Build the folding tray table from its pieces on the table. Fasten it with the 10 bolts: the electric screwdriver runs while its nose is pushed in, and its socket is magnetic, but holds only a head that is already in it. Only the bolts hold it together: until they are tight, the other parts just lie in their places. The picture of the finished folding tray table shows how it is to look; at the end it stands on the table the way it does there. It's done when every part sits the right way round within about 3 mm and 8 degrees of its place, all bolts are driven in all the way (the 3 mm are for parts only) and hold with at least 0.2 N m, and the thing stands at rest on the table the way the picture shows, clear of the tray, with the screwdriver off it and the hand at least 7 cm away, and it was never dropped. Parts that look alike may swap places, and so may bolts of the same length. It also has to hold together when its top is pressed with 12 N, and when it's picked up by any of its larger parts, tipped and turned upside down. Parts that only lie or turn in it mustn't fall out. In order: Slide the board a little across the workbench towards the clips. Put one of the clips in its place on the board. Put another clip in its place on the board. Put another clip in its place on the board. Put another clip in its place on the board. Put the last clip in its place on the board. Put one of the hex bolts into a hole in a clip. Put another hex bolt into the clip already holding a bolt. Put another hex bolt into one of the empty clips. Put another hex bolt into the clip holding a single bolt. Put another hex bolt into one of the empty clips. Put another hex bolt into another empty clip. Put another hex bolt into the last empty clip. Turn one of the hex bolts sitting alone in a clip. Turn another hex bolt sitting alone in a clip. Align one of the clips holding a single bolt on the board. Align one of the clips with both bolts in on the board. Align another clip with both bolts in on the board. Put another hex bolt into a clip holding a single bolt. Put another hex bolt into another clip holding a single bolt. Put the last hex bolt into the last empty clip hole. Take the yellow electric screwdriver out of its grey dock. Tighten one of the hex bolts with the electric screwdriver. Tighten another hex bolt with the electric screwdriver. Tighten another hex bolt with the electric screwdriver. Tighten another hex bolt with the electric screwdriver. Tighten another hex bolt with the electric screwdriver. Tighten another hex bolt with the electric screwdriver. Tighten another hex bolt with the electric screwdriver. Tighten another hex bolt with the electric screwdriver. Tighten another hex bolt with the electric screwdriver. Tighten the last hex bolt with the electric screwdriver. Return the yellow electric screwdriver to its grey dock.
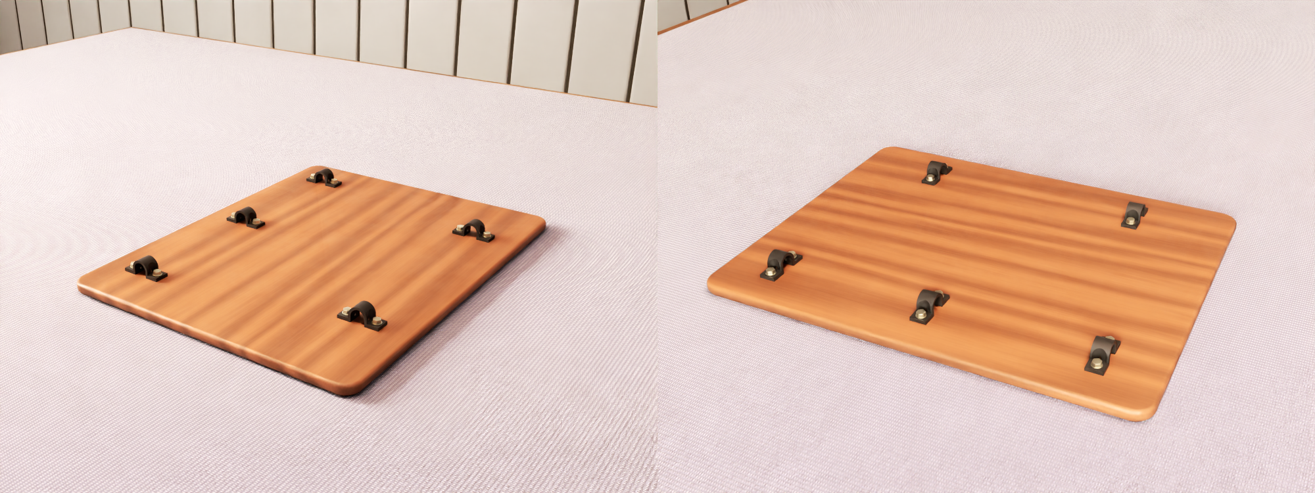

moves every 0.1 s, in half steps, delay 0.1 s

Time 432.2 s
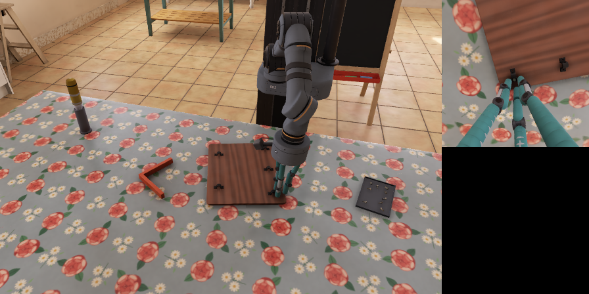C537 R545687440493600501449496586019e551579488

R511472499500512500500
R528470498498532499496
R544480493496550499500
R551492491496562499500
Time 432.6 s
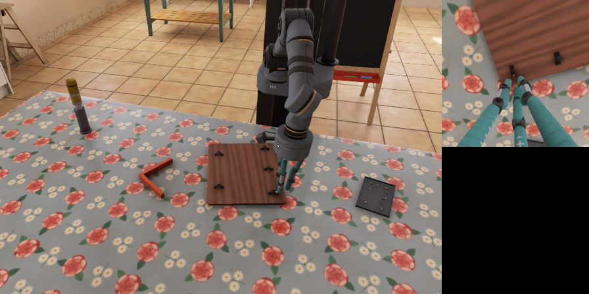C537 R549681439493600500463497593014e555577489

R553500492496568499500
R555502492496570499500
R557502493496570499500
R557502491496570499500
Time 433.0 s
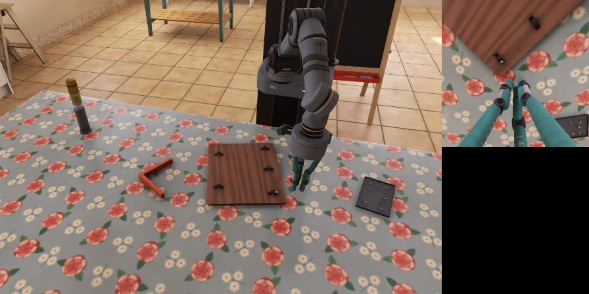C537 R560681438494600500513500599015e562577488

R556502490496570499500
R556502488496570499500
R557502491496570499500
R561504492497570497500
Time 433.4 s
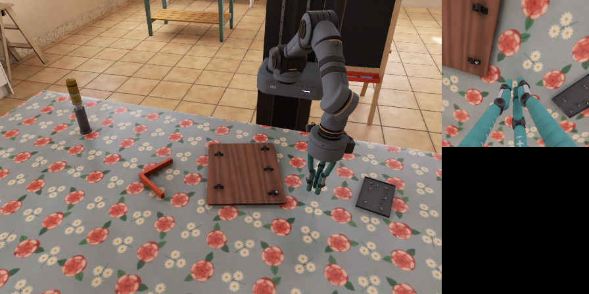C537 R574681435495600500566503575015e571579486

R559504491497570497500
R556502490496570499500
R555500492498570499500
R557500493499570497500
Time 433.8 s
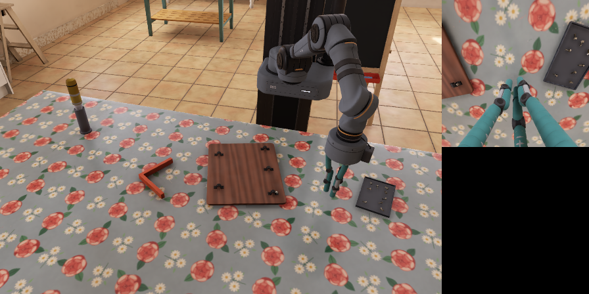C537 R585682434496600500593503537014e579582485

R559502491497570497500
R557504491498570499500
R557504491498568499500
R557504491499566497500
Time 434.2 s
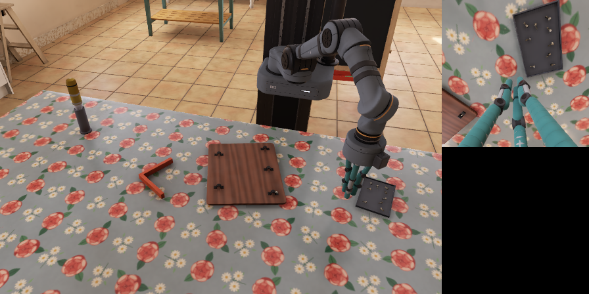C537 R598682432498600501599502486014e587585484

R550502493499560497500
R539502496498550499500
R527502494498538499500
R518500495498526499500
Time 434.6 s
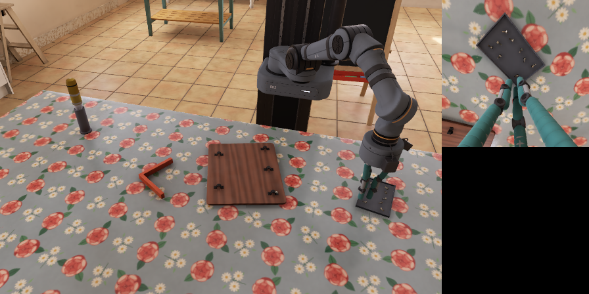C537 R608683431499600500585501447015e593588483

R511498497498514499500
hold
hold
hold
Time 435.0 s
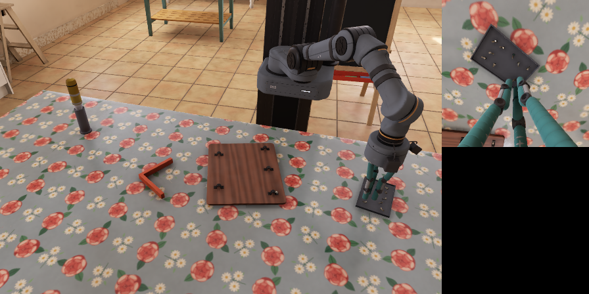C537 R610683430499600499579500439014e594588484

hold
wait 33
R500502500
R503512499
R505532497502500501500
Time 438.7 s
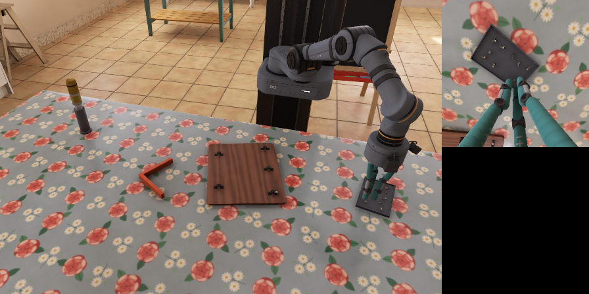C537 R610684430499600499579500439015e594589483

R506540495
R503528497
R503510499
hold
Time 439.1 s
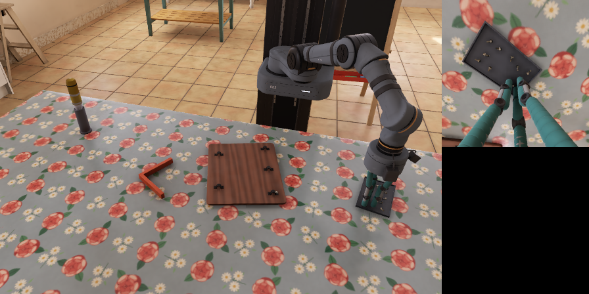C537 R611690430499600500579501439015e595593481

R500500500
hold
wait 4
R500500500500500500493
hold
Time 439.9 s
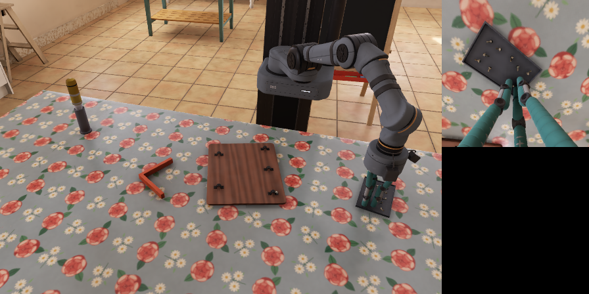C537 R611690430499600500579501439014e595593481

hold
hold
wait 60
R500494500
R500482500
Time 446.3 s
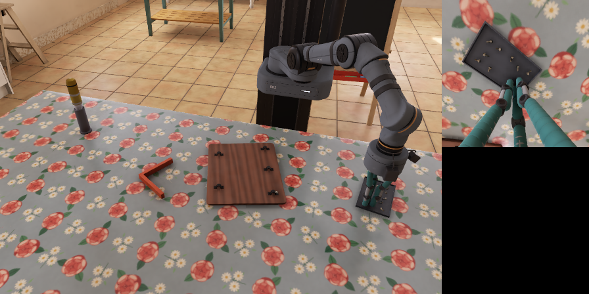C537 R611690430499600500579501439010e595593481

R495468503501492503500
R484460510504478508500
R475466519506462514500
R466480527511448518500
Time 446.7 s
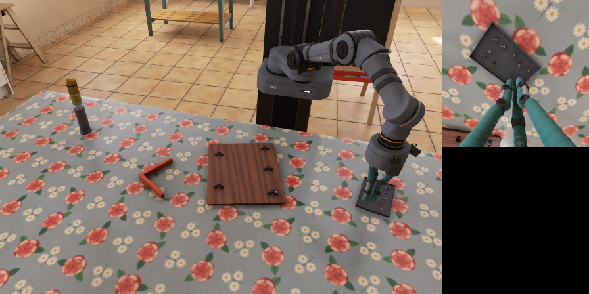C537 R608683431495600501586505448010e595589483

R459492535515440519500
R454498538517438520500
R454498538521438521500
R457498537523438520500
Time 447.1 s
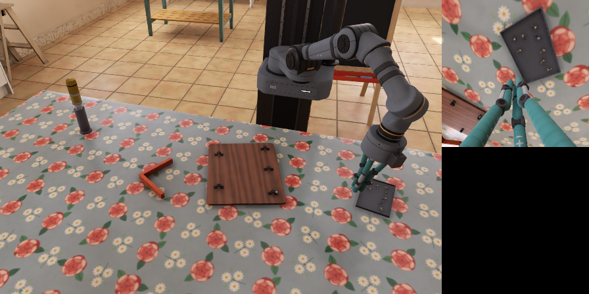C537 R598681439477597506597523497010e596587485

R458500535528438519500
R456502534530440518500
R455502536533442517500
R454500538533442515500
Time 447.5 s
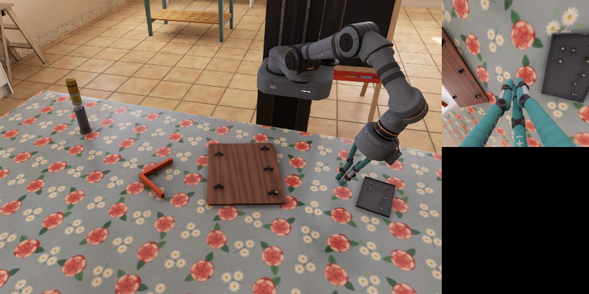C537 R589681447460591512584530545010e597587486

R456500539535444515500
R457500537539446515500
R456502532542446513500
R454502532544448512500
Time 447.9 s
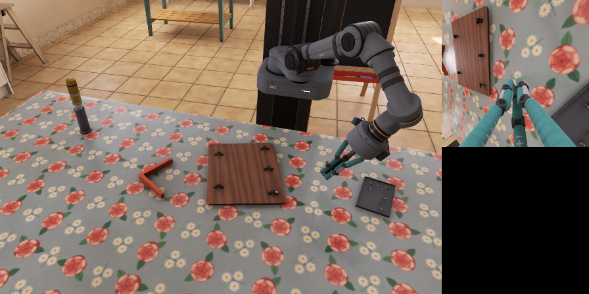C537 R579681454445582517554519582010e599587486

R454500534544450512500
R455500536547452511500
R458500535549454511500
R458500533551456510500
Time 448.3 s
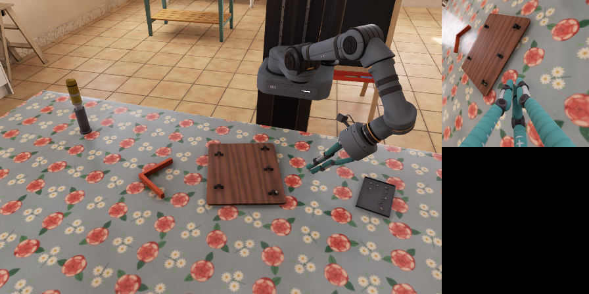C537 R569681461432570521520490598010e600590486

R456500532554458509500
R454500534554460509500
R451502535556462507500
R452502533559464506500
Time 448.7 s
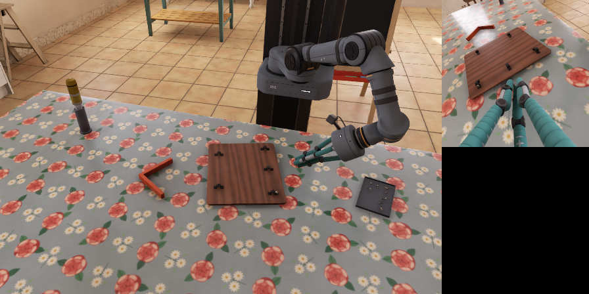C537 R561681468422558524495457590010e601594484

R452502533559468506500
R453500536559470506500
R455500536561472507500
R458502533563476505500
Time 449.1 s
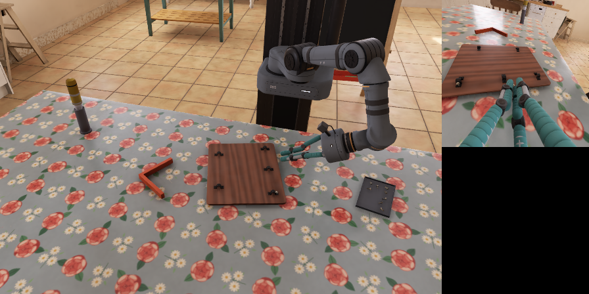C537 R549681476412540527479418553010e602600481

R463504530560480504500
R468506528549484503500
R474510523539488504500
R482514517527492502500
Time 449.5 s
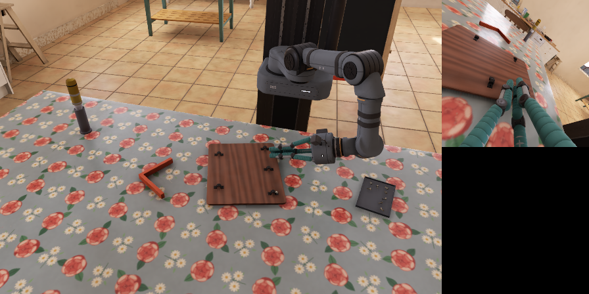C537 R543682481408528528477405519010e601608479

R489518507516496501500
R496520501
R499516497
hold
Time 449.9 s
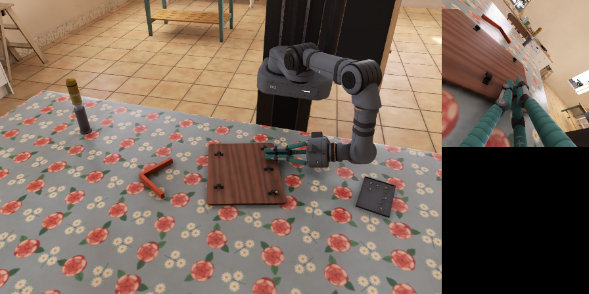C537 R540686483407524529478403508010e601613478

R500502500
hold
hold
hold
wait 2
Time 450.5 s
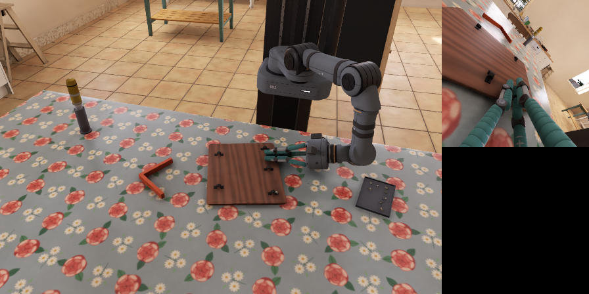C537 R540687482407524529478403509010e601613478

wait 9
R500502500
R500504500
hold
hold
hold
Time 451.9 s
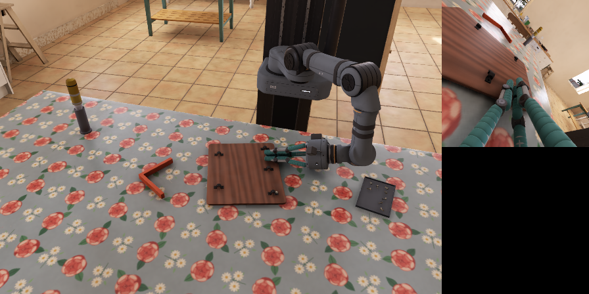C537 R540687482407524529478403509010e601613478

hold
hold
hold
hold
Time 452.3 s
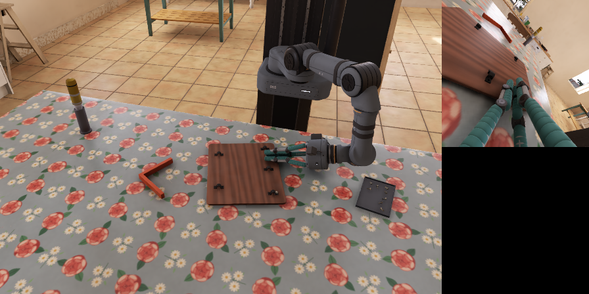C537 R540687482407524529478403509010e601613478

hold
hold
hold
R500502500500500500505
